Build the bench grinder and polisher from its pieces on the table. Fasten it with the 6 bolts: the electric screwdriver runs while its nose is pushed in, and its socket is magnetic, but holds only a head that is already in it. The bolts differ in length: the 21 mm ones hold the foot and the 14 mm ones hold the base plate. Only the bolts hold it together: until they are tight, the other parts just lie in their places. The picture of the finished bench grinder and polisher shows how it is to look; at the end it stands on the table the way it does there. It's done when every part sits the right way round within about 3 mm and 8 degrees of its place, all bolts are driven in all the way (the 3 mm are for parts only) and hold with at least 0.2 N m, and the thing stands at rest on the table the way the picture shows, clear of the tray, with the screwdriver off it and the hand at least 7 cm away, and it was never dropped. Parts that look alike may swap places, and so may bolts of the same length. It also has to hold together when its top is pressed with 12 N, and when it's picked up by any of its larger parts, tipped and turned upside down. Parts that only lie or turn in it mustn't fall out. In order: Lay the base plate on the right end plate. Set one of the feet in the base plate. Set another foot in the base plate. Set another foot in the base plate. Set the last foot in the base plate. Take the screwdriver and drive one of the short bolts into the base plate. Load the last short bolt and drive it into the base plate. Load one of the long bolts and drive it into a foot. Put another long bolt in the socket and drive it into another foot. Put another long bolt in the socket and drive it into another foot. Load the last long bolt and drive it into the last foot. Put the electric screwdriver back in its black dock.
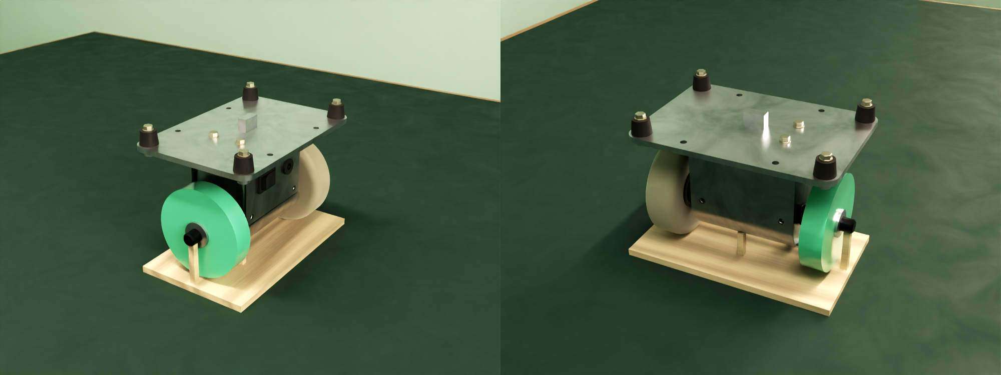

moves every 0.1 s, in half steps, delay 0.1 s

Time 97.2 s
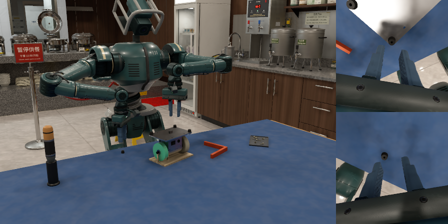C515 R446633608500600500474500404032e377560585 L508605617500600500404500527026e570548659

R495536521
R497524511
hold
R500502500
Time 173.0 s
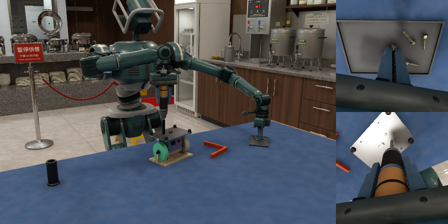C515 R495583593500600500403500475037e423541576 L620648649500600499549501587003e585570711

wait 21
R500508500 L499496499
R500506500 L495488497500498503500
R500502500 L486476494497494508500
R499496501 L474466489494490514500
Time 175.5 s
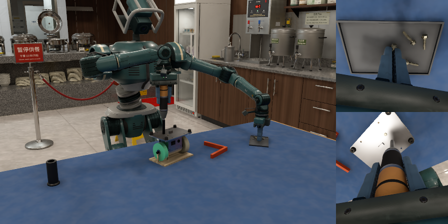C515 R495583593500600500403500475037e423541576 L620647648499600499549501587003e585569712

R500488500 L457454482492484521500
R501480501 L442446474490480528500
R508464506 L427442469488476535500
R515454511e517462507 L413442465487472539500
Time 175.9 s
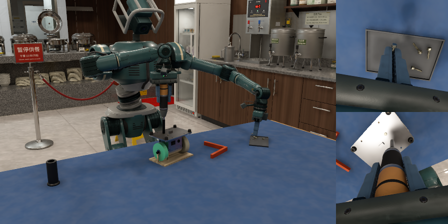C515 R496581593500600500403500475037e424540576 L611637644485598492537513592003e586567715

R527448516e526446511 L410448465489472542500
R538442522 L409454464491472543500
R551440527e550440525 L406456464492474545500
R559442530 L404456465493476546500
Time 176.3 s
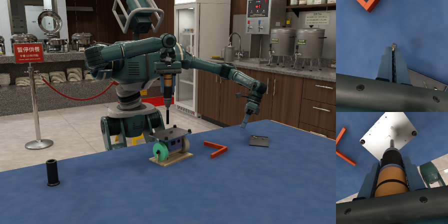C515 R501570596499600500403499474037e430530579 L591625636459589478511529595003e586566718

R568446534 L404456462496476547500
R573456537 L406458461497478545500
R573468537 L405460459499480547500
R568480534 L403464461499480549500
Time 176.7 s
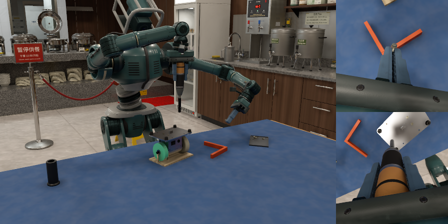C515 R516559603499600500403499475037e445521587 L571615628437570466483531594003e585568719

R557492527 L404468462501482550500
R544500522 L409470464503486548500
R529506514 L410476465503488548500
R518510508 L413484465502488547500
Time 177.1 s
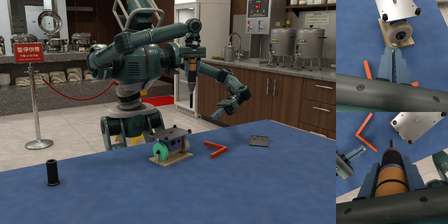C515 R528557610499600500403499475037e457519595 L550608619421543457461519590003e583574717

L428492470503492540500e483538483
R501500501 L446500479502494533500
L464506487502496523500
L476508492502498514500
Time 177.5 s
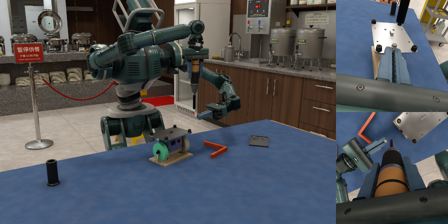C515 R531558611500600500403500475037e459520597 L534606613414518452452504588003e579583713

L488504495
L496502498
hold
hold
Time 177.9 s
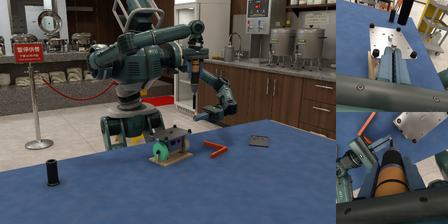C515 R531558611500600500403500475037e459520597 L531607611414513451451500587003e577586712

hold
L500500500499500501500
hold
R500502500
R501510499
R503518500
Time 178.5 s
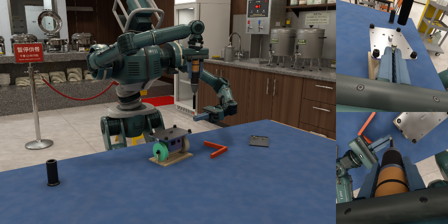C515 R531559611500600500403500475037e459520596 L531607611414512451451500587003e577586712

R503526500
R503526500
R501520501
R503514503 L500498500
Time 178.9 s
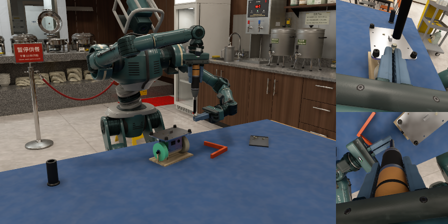C515 R531564611500600500403500475037e459523596 L531607611414512451451500587003e577586712

R501512501
R500508500
R499510499 L500496500
R500510500
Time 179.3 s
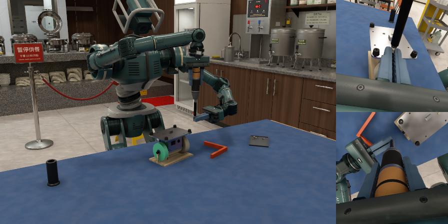C515 R532567611500600500403500475037e459524595 L531607611414513451451500587003e577586712

R500510500
hold
hold
hold
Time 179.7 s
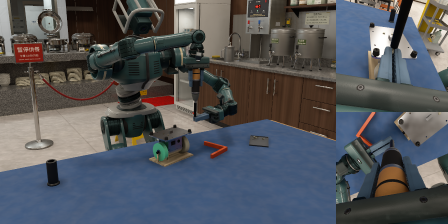C515 R532568611500600500403500474037e459525595 L531607611414513451451500587003e577586712

hold
hold
hold
hold
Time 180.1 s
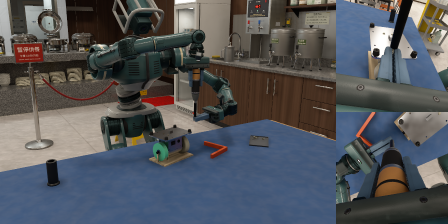C515 R532568611500600500403500474037e459525595 L531607611414513451451500587002e577586712

hold
hold
L499498501500500500514
L499498501500500500510
